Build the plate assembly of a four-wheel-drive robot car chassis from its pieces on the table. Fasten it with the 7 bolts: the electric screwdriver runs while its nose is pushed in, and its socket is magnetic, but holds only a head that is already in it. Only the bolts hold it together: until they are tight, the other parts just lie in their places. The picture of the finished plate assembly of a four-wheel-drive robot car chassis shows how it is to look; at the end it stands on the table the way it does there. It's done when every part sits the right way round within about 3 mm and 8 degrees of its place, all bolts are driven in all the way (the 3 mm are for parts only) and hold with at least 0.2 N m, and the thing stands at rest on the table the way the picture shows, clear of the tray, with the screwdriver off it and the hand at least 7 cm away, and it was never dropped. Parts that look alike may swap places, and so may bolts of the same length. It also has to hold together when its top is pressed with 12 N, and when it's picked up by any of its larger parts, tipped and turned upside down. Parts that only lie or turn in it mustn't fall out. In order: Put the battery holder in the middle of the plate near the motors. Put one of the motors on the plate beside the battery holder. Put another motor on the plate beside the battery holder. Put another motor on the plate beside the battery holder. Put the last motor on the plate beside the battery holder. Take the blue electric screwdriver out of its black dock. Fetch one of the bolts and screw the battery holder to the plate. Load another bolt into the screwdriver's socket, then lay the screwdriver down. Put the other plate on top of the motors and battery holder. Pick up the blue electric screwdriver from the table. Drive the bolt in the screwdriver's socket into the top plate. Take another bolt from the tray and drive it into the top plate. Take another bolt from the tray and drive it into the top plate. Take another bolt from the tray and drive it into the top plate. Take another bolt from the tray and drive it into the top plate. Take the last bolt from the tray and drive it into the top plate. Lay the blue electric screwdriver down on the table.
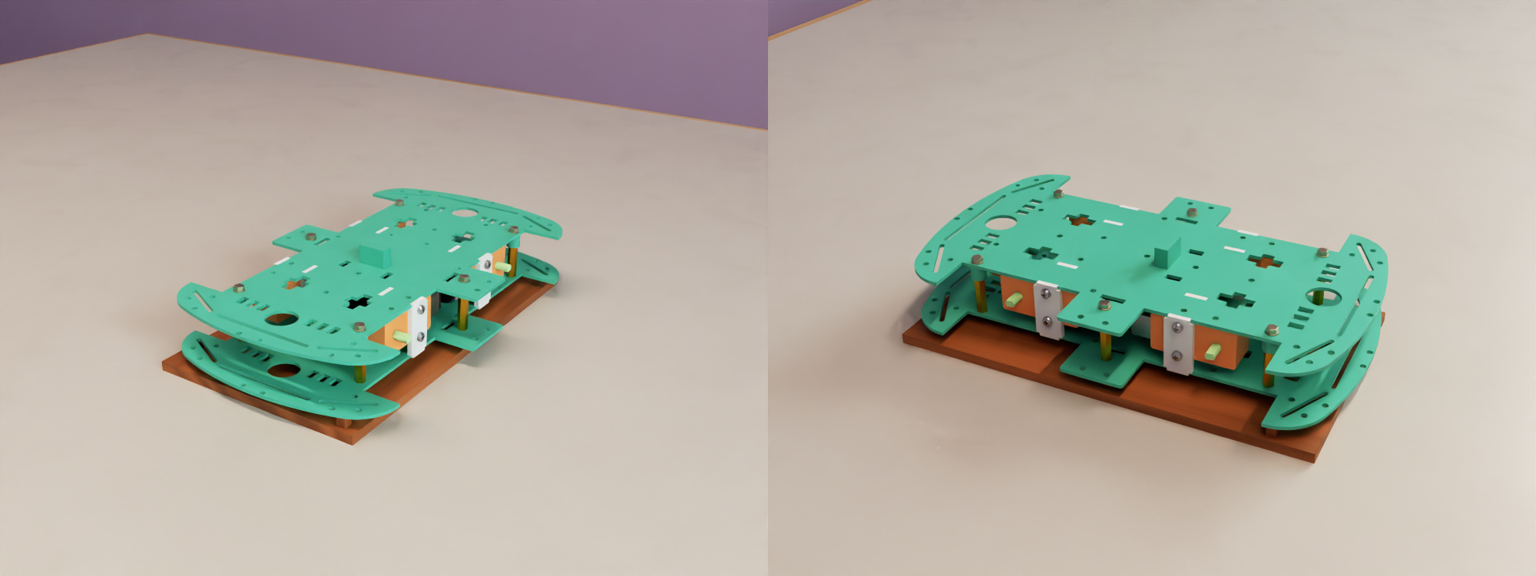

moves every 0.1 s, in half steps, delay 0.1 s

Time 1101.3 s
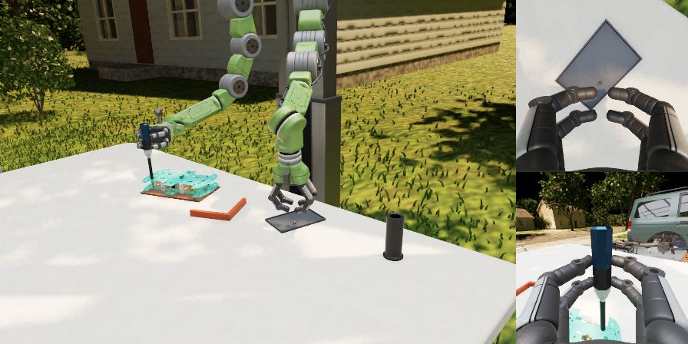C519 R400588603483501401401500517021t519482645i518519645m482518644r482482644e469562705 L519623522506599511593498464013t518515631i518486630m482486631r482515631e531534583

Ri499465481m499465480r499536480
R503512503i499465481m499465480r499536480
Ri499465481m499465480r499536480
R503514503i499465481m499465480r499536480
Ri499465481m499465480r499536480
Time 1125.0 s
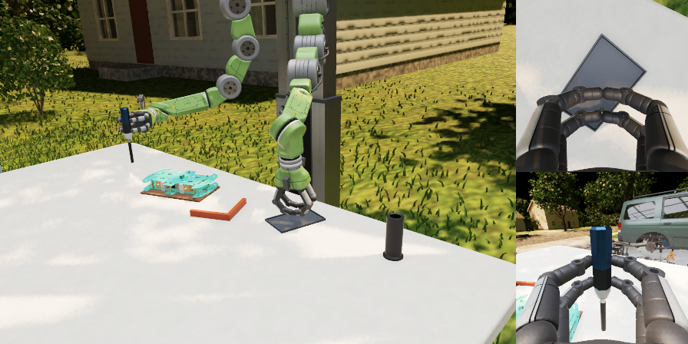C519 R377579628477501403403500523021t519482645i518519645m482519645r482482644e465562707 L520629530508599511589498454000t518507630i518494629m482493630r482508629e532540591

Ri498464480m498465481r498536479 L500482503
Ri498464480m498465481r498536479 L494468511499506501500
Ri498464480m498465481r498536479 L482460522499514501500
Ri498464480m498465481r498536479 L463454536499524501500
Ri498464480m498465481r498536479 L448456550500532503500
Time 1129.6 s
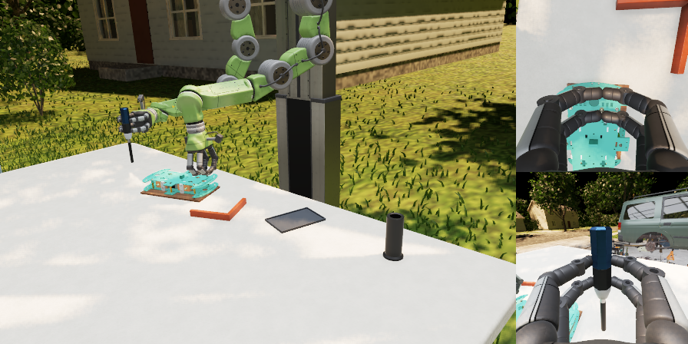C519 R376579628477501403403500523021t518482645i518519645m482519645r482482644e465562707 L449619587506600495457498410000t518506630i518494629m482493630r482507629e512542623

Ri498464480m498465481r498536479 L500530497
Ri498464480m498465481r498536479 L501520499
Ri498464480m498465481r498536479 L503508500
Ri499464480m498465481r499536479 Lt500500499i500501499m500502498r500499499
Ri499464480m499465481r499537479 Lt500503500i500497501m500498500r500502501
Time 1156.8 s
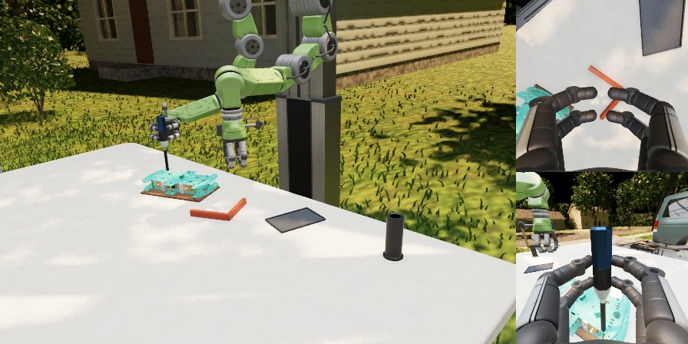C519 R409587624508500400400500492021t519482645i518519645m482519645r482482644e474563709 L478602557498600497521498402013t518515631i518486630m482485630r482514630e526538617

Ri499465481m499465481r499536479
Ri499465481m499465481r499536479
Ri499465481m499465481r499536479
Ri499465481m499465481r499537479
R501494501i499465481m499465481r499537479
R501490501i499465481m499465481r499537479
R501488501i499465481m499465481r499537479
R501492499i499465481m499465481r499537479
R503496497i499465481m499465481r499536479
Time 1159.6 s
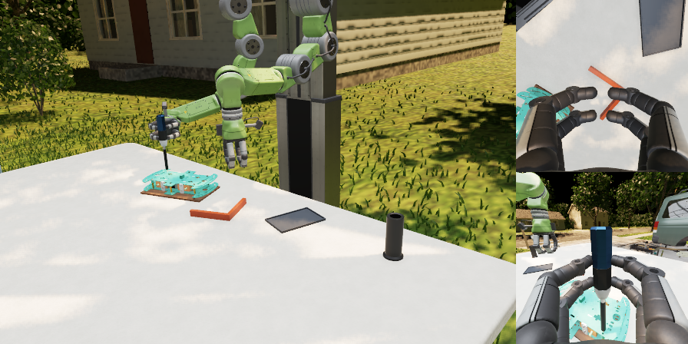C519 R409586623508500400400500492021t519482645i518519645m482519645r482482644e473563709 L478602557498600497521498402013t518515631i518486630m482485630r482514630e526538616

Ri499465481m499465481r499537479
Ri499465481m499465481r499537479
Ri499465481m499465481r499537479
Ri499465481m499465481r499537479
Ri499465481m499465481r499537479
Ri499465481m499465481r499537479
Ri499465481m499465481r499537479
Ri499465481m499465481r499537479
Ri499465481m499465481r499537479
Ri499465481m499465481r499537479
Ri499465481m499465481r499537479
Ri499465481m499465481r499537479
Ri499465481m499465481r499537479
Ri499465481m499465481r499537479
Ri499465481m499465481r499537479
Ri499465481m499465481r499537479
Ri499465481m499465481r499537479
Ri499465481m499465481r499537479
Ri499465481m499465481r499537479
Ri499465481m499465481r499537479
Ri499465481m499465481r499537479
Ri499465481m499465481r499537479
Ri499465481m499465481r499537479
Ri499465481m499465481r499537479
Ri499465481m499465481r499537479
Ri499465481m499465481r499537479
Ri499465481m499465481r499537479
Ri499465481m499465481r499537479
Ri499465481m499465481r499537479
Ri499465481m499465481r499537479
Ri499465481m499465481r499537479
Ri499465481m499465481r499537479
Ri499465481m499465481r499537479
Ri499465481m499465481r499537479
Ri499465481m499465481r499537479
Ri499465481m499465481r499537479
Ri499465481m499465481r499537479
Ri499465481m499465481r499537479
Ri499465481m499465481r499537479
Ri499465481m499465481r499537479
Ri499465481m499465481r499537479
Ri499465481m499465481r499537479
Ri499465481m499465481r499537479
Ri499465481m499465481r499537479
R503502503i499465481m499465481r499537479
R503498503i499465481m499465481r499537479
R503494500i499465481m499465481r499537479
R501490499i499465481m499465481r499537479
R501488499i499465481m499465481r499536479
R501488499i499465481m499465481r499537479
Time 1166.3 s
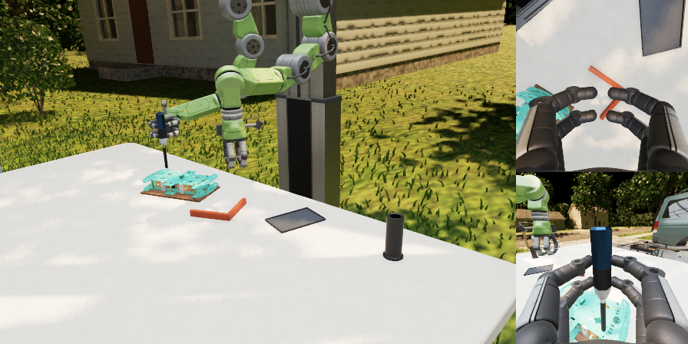C519 R409584622508500400400500492021t519482645i518519645m482519645r482482644e474563709 L478602557498600497521498402013t518515631i518486630m482485630r482514630e527538617

Ri499465481m499465481r499537479
Ri499465481m499465481r499537479
Ri499465481m499465481r499537479
Ri499465481m499465481r499537479
Ri499465481m499465481r499537479
Ri499465481m499465481r499537479
Ri499465481m499465481r499537479
Ri499465481m499465481r499537479
Ri499465481m499465481r499537479
Ri499465481m499465481r499537479
Ri499465481m499465481r499537479
Ri499465481m499465481r499537479
Ri499465481m499465481r499537479
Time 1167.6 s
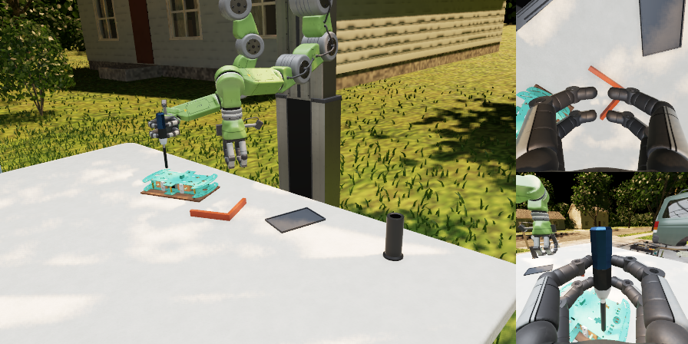C519 R409584622508500400400500492021t519482645i518519645m482519645r482482644e474563709 L478602557498600497521498402013t518515631i518486630m482485630r482514630e527538617

Ri499465481m499465481r499537479
Ri499465481m499465481r499537479
Ri499465481m499465481r499537479
Ri499465481m499465481r499537479
Ri499465481m499465481r499537479
Ri499465481m499465481r499537479
Ri499465482m499465481r499537479
Ri499465482m499465481r499537479
Ri499465481m499465481r499537479
Ri499465481m499465481r499537479
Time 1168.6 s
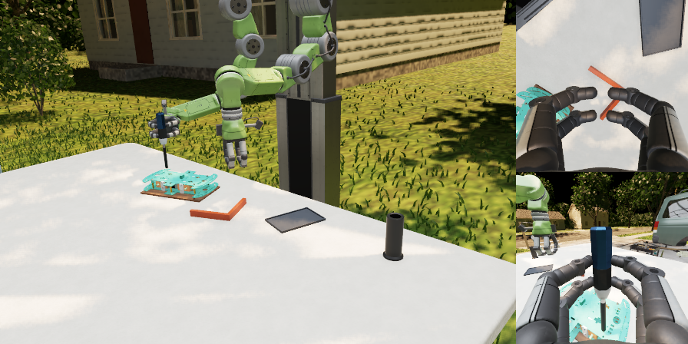C519 R409584622508500400400500492021t519482645i518519645m482519645r482482644e474563709 L478602557498600497521498402013t518515631i518486630m482485630r482514630e527538617

Ri499465481m499465481r499537479
Ri499465481m499465481r499537479
Ri499465481m499465481r499537479
Ri499465481m499465481r499537479
Ri499465481m499465481r499537479
Ri499465481m499465481r499537479
Ri499465481m499465481r499537479
Ri499465481m499465481r499537479
R503498503i499465481m499465481r499537479
R501502507i499465481m499465481r499537479
R502504511i499465481m499465481r499537479
R502504509i499465481m499465481r499537479
R503504503i499465481m499465481r499537479
Ri499465481m499465481r499537479
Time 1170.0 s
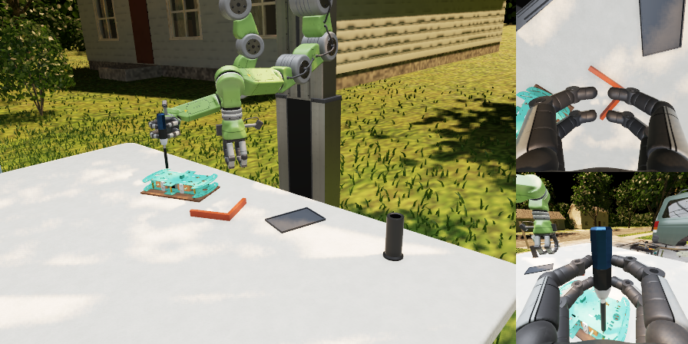C519 R409585624508500400400500492021t519482645i518519645m482519645r482482644e474563709 L478602557498600497521498402013t518515631i518486630m482485630r482514630e527538617

R501502501i499465481m499465481r499537479
R501502501i499465481m499465481r499537479
R501502501i499465481m499465481r499537479
R501502501i499465481m499465481r499537479
R501502501i499465481m499465481r499537479
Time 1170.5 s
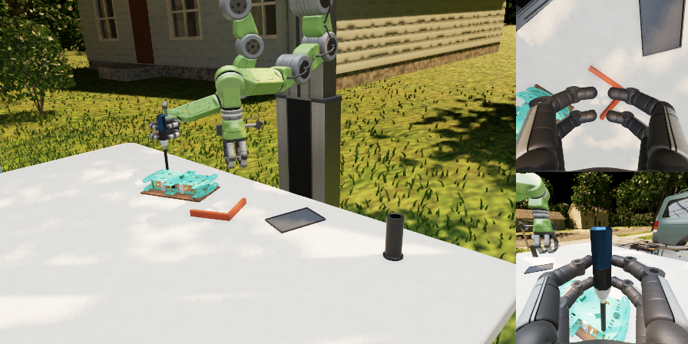C519 R409586624508500400400500492021t519482645i518519645m482519645r482482644e474563709 L478602557498600497521498402013t518515631i518486630m482485630r482514630e527538617

Ri499465481m499465481r499537479
Ri499465481m499465481r499537479
Ri499465481m499465481r499537479
Ri499465481m499465481r499537479
Ri499465481m499465481r499537479
Ri499465481m499465481r499537479
Ri499465481m499465481r499537479
R501502501i499465481m499465481r499537479
R501510501i499465481m499465481r499537479
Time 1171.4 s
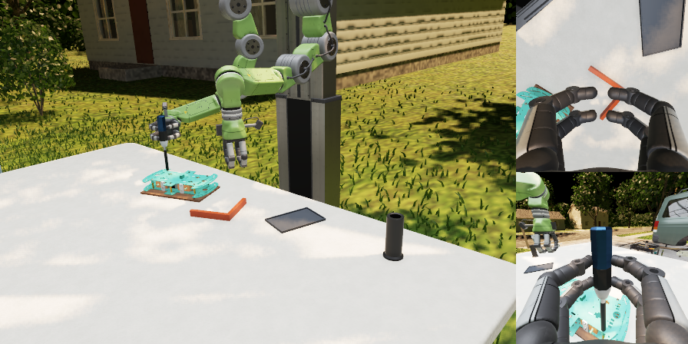C519 R409587624508500400400500492021t519482645i518519645m482519645r482482644e474563709 L478602557498600497521498402013t518515631i518486630m482485630r482514630e527538617

R501514501i499465481m499465481r499537479
R504514502i499465481m499465481r499537479
Ri499465481m499465481r499537478
R503508500i499465481m499465481r499537479
Ri499465481m499465481r499537479
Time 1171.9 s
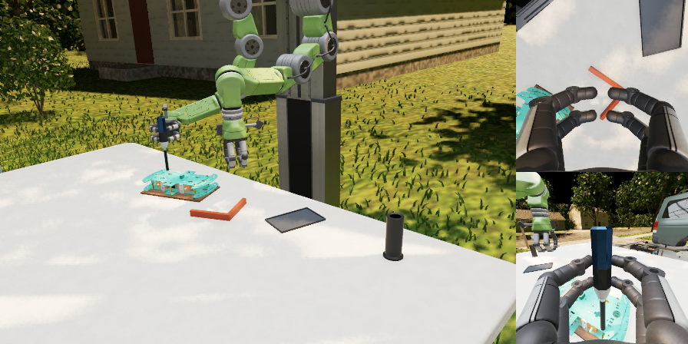C519 R409588624508500400400500492021t519482645i518519645m482518645r482482644e473563708 L478602557498600497521498402013t518515631i518486630m482485630r482514630e526538616

Ri499465481m499465481r499537479
R504508502i499465481m499465481r499537478
Ri499465481m499465481r499537478
R504510502i499465481m499465481r499537478
Ri499465481m499465481r499537479
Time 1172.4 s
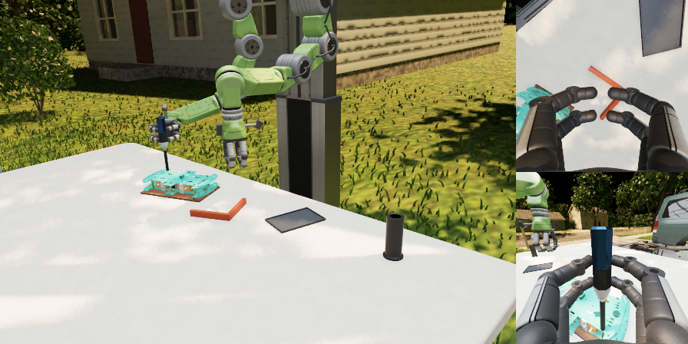C519 R409588624508500400400500492021t519482645i518519645m482518645r482482644e473563708 L478602557498600497521498402013t518515631i518486630m482485630r482514630e526538616

R503508503i499465481m499465481r499537479
Ri499465481m499465481r499537479
R504508502i499465481m499465481r499537478
Ri499465481m499465481r499537478
Ri499465481m499465481r499537479
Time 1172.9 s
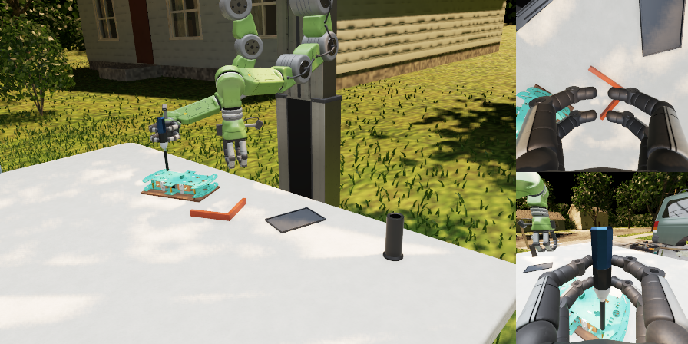C519 R409588624508500400400500492021t519482645i518519645m482518645r482482644e472563708 L478602557498600497521498402013t518515631i518486630m482485630r482514630e526538616

Ri499465481m499465481r499537479
R504508502i499465481m499465481r499537479
R504510502i499465481m499465481r499537479
Ri499465481m499465481r499537479
Ri499465481m499465481r499537479
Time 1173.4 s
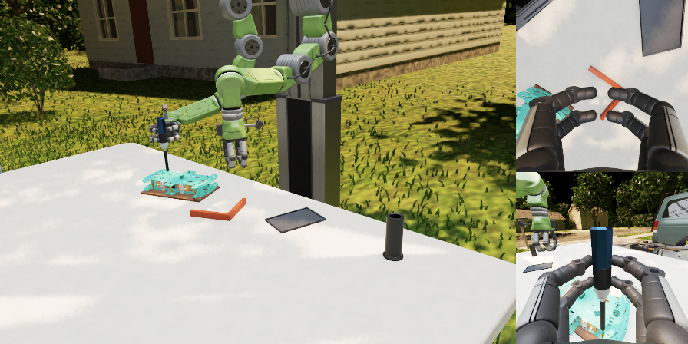C519 R409588624508500400400500492021t519482645i518519645m482518645r482482644e472563708 L478602557498600497521498402013t518515631i518486630m482485630r482514630e526538616

Ri499465481m499465481r499537479
Ri499465481m499465481r499537479
Ri499465481m499465481r499537479
Ri499465481m499465481r499537479
Ri499465481m499465481r499537479
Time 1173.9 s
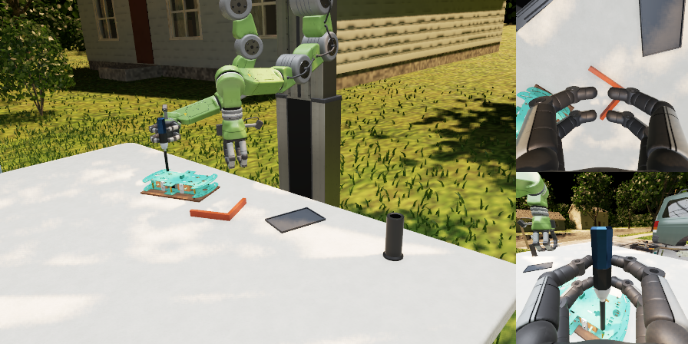C519 R409589624508500400400500492021t519482645i518519645m482518645r482482644e472563708 L478602557498600497521498402013t518515631i518486630m482485630r482514630e526538616

R504508502i499465481m499465481r499537479
Ri499465481m499465481r499537479
Ri499465481m499465481r499537479
R503508503i499465481m499465481r499537479
Ri499463479m499464479r499536480
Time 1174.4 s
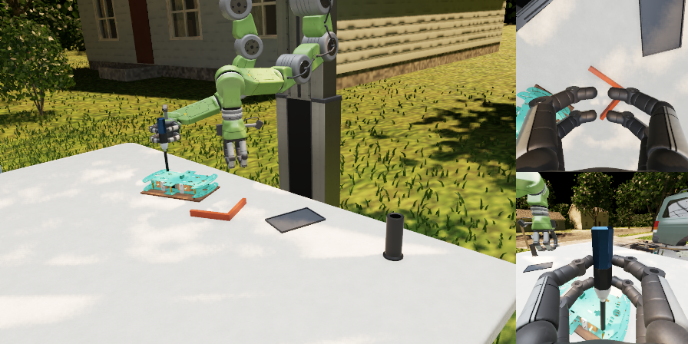C519 R409589624508500400400500492021t519484644i518521646m482520646r482483643e472563708 L478602557498600497521498402013t518515631i518486630m482485630r482514630e526538616

R501508501t500520491i499460476m499461477r499534482
Rt500521490i499461477m499462478r499535481
Ri499463479m499464480r499536480
Rt500523489i499464480m499465481
Ri499464480m499465480r499536479
Ri499463479m499464480r499536479
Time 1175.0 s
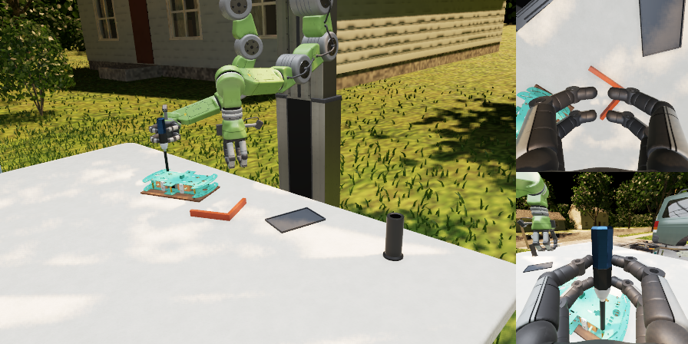C519 R409589624508500400400500492021t519482645i518519645m482519645r482482644e472564708 L478602557498600497521498402013t518515631i518486630m482485630r482514630e526538616

Rt499523489i499463479m499464480r499536479
Ri499463479m499464480r499536479
Ri499463479m499464480r499536479
Ri499463479m499464480r499536479
Ri499463479m499464480r499536479
Ri499463479m499464480r499536479
Ri499463479m499464480r499536479
Ri499463479m499464480
Ri499463479m499464480
Ri499463479m499464480
Ri499463479m499464480
Ri499463479m499464480
Ri499463479m499464480r499536480
Ri499463479m499464480r499536480
Ri499463479m499464480r499536480
Ri499463479m499464480r499536480
Ri499463479m499464480r499536480
Ri499463479m499464480r499536480
Ri499463479m499464480r499536480
Ri499463479m499464480r499536480
Ri499463479m499464480r499536480
Ri499463479m499464480r499536480
Ri499463479m499464480r499536480
Ri499463479m499464480r499536480
Ri499463479m499464480r499536480
Ri499463479m499464480r499536480
Ri499463479m499464480r499536480
Ri499463479m499464480
Rm499464480
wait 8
R504504502
R501502504499500499500
R495500507496500496500
R490502512492500491500
R485504519485500487500
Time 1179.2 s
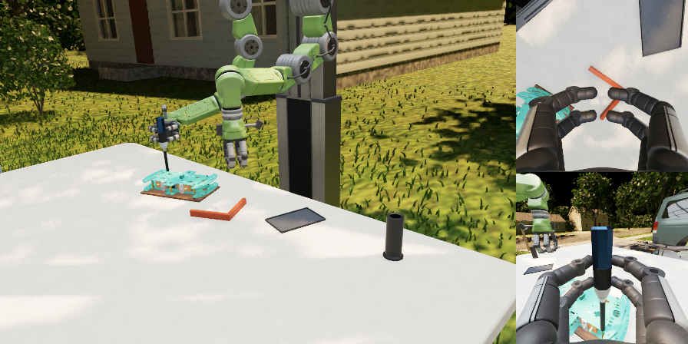C519 R408588624508497400400502492021t519482645i518519645m482519645r482482644e472564708 L478602557498600497521498402013t518515631i518486630m482485630r482514630e526538616

R482508525481500482500
R480512526480500481500
R480514526478500479500
R479516527477500480500
R480514526478500482500t500523489
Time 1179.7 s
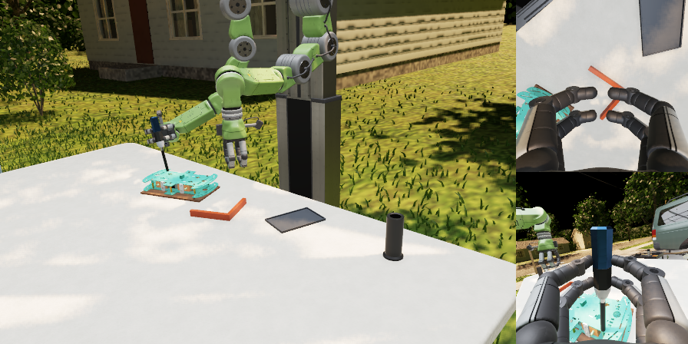C519 R402589631506479402402517490021t519482645i518519645m482519645r482482644e464564707 L478602557498600497521498402013t518515631i518486630m482485630r482514630e526538616

R483510523482500484500
R489502515488500487500
R495488510
R501472504501500501500
R506462500507500507500
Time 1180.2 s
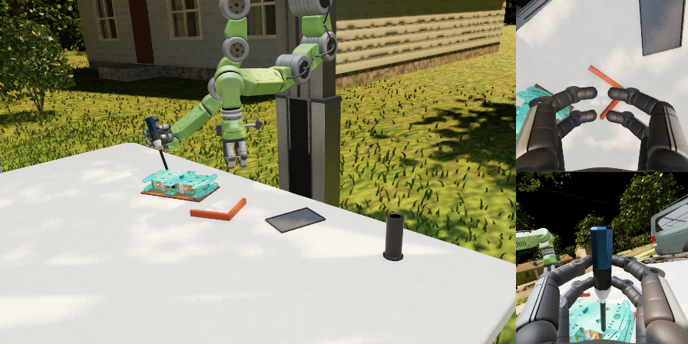C519 R398590635503468405404526488021t519482645i518519645m482519645r482482644e456563705 L477602557498600497521498402013t518515631i518486630m482485630r482514630e527538617

R509460498508500509500
R507468496507500507500
R506480497504500504500
hold
hold
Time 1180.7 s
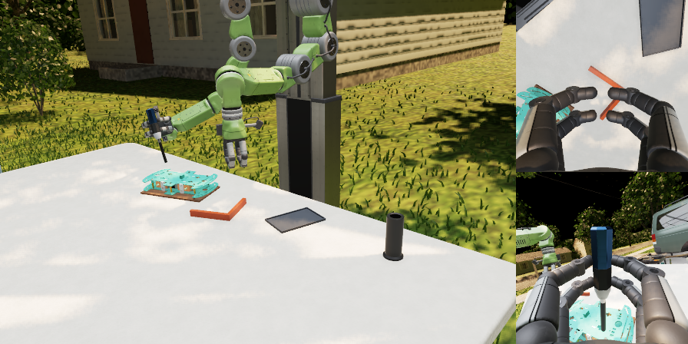C519 R399582634505474404403522489021t519482645i518519645m482519645r482482644e463564707 L478602557498600497521498402013t518515631i518486630m482485630r482514630e527538617

Ri499463478
R501498501
hold
hold
hold
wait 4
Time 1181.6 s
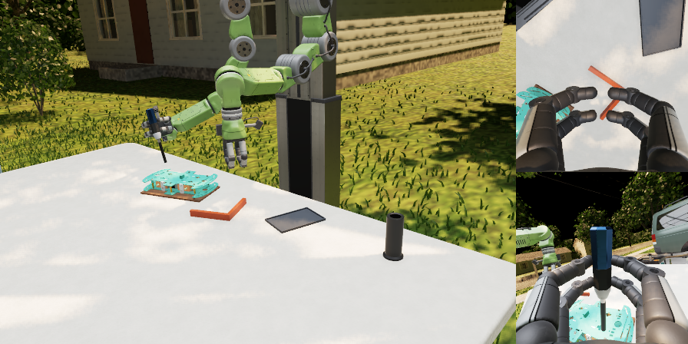C519 R399582634505474404403521489021t519482645i518519645m482519645r482482644e463564707 L478602557498600497521498402013t518515631i518486630m482485630r482514630e527538617

hold
hold
hold
hold
hold
hold
Rm499464479
hold
hold
hold
hold
Ri499464479
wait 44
R501498504503500500500
R497498508513500499500
R491496517527500500500
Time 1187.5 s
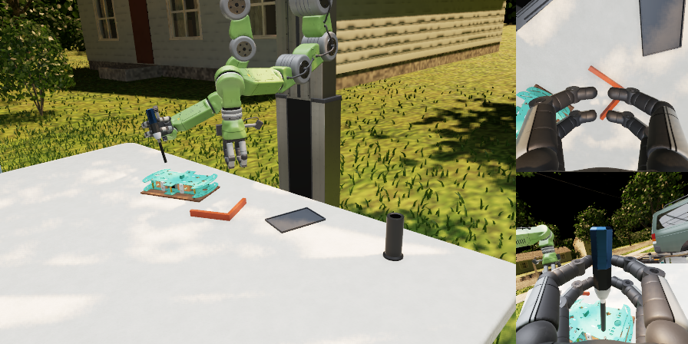C519 R399583634505475403403522490021t519482645i518519645m482519645r482482644e464564707 L478602557498600497521498402013t518515631i518486630m482485630r482514630e527538617

R483496529545500499500
R475500541558500499500
R469506547568500498500
R467512547574502498500
R464520544575502499500
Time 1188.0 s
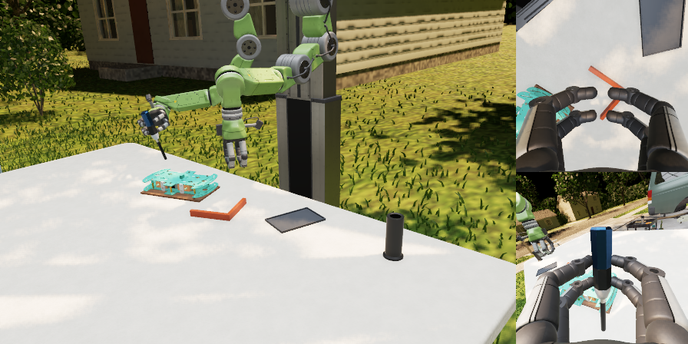C519 R393585642505522403403525501021t519482645i518519645m482519645r482482644e467561709 L478602557498600497521498402013t518515631i518486630m482485630r482514630e527538617

R465528542575502499500
R465536542575504499500
R468544542575504499500t500523490
R470550541575504499500
R468558542574504501500t500523489e457496477
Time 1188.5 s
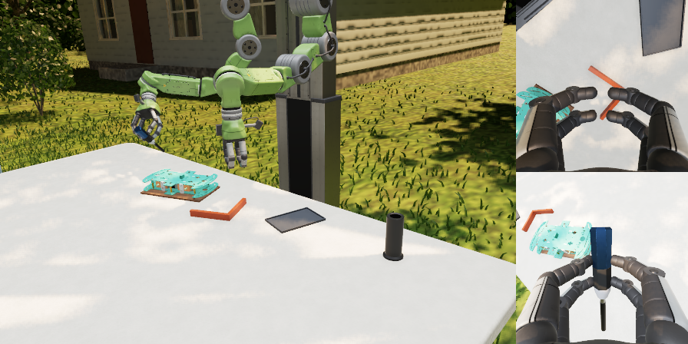C519 R384598653503577437404519518021t519482645i518518644m482518645r482482644e461557708 L478602557498600497521498402013t518515631i518486630m482485630r482514630e526538617

R468570542574504501500
R470578538568504500500m500465480
R472578531561504501500
R480580523548502502500
R489572515531500501500
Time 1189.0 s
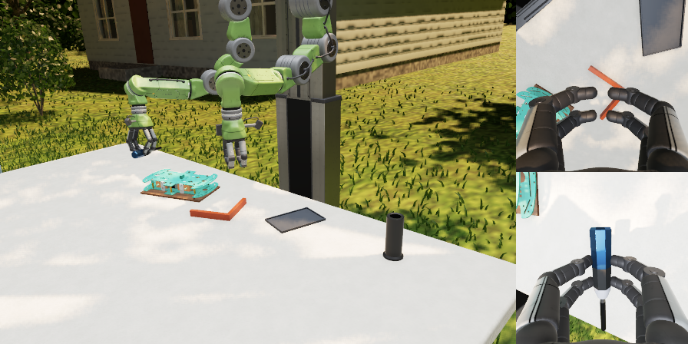C519 R375616663501599485404506529021t519481645i518518644m482518644r482481645e450556701 L478602557498600497521498402013t518515631i518486630m482485630r482514630e527539617

R498560507514500501500
R503546500
R504532499
R504518499
R504508499t500522490i500466482m500467482r500535481
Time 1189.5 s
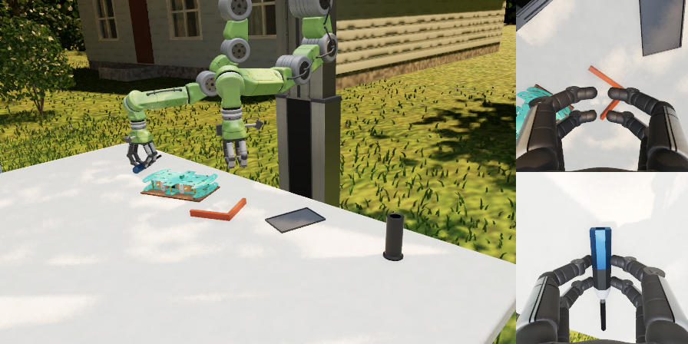C519 R373631665501600500405501530021t519481645i518518644m482518644r482481645e446557697 L478602557498600497521498402013t518515631i518486630m482485630r482514630e527539617

Ri500468483m500468483r500534482
R504506499t500513495i500479491m500479491r500522491
Rt500502499i500496499m500496499r500504499
Rt500499500i500501500m500501500r500499500
Rt500499500r500499500
Rt500498500i500501500m500501500r500499500
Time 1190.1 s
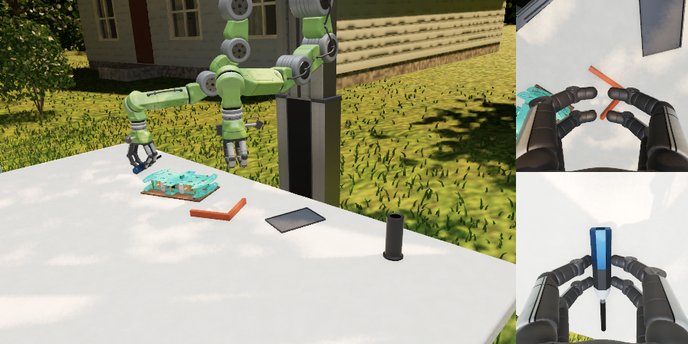C519 R373631665500600500405500530024t519480645i518520645m482520645r482480645e446557697 L478602557498600497521498402013t518515631i518486630m482485630r482514630e526539617

Rt500498500i500501500m500501500r500498500
Rt500493501i500507501m500507501r500493501
Rt500493501i500509501m500509501r500492501
Ri500507501r500494501
Rt500497500m500504501
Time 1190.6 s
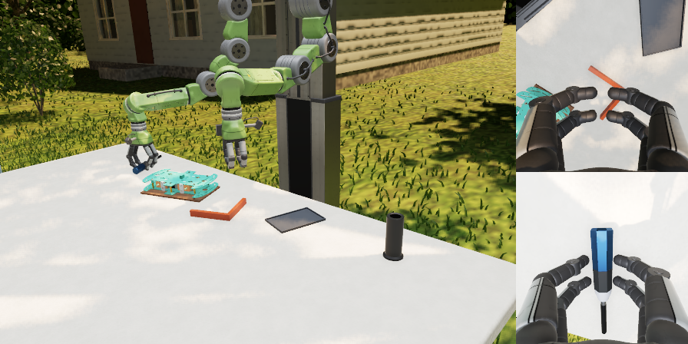C519 R374633665501600500405501530037t519473646i518526645m482526646r482474646e446557697 L478602557498600497521498402013t518515631i518486630m482485630r482514630e527539617

Ri500501501m500501501
Rr500499500
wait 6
R501494501
R501488501
R501478501
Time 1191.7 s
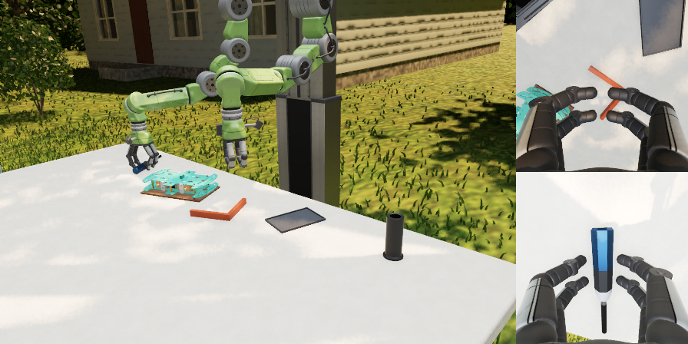C519 R374632665501600499405501530044t519470646i518530647m482530647r482471646e446557697 L478602557498600497521498402013t518515631i518486630m482485630r482514630e527539617

R503468500
R503452500
R503438500
R500430500
R501430499501500499500
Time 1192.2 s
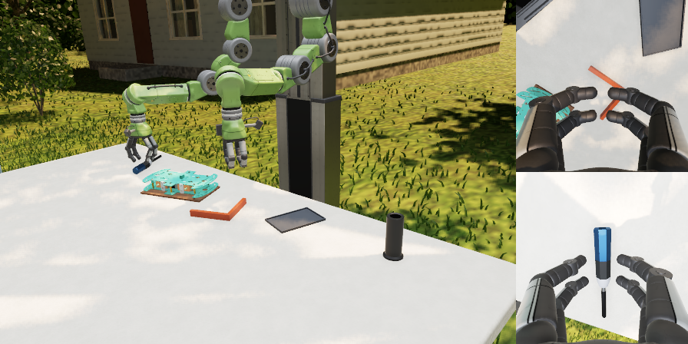C519 R374622665500600499405500530044t519470646i518530647m482530647r482470646e447556698 L478602557498600497521498402013t518515631i518486630m482485630r482514630e527539617

R501444499
R500460500
R501478501
hold
hold
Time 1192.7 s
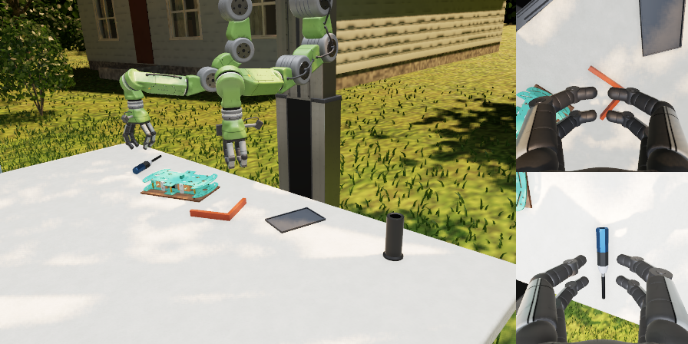C519 R374610665500600500405500530044t519470646i518530647m482530647r482470646e447552697 L478602557498600497521498402013t518515631i518486630m482485630r482514630e527539617

hold
R501498501
hold
hold
hold
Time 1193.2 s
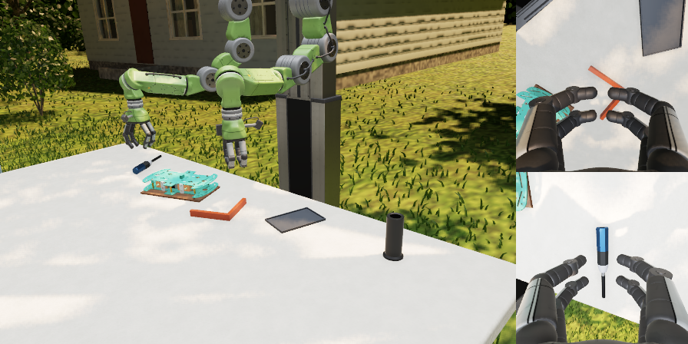C519 R374610665501600500405501530044t519470646i518530647m482530647r482470646e447552697 L478602557498600497521498402013t518515631i518486630m482485630r482514630e527539617

hold
hold
hold
hold
hold
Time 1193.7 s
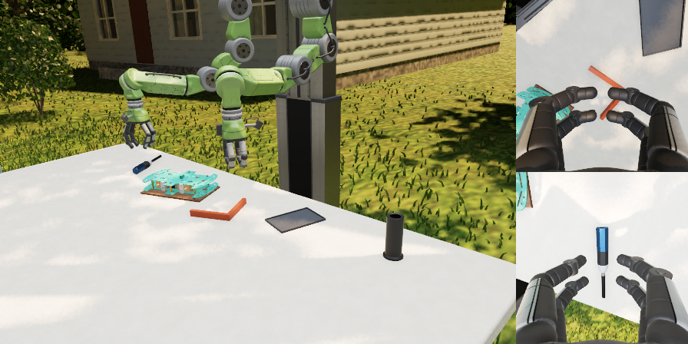C519 R374610665501600500405501530044t519470646i518530647m482530647r482470646e447552697 L478602557498600497521498402013t518515631i518486630m482485630r482514630e527539617

done
